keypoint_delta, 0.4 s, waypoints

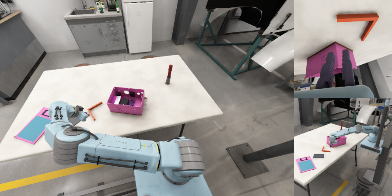R -435 669 398, 20 89 42, -84 -7 55, 16. Base. Camera 1568, 0 78 63, 100 0 0

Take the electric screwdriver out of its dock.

R583473550484505497503496504 B500500500
